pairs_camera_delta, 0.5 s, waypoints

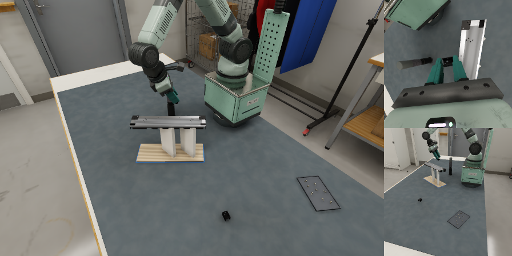R -71 -125 838, 37 47 81, 25 79 -57, 26. Camera 1482, 0 -76 -65

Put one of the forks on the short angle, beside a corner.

position x=+55 y=+51 z=-3 rotation rx=-9.0 ry=+27.0 rz=-7.6 grip=-26
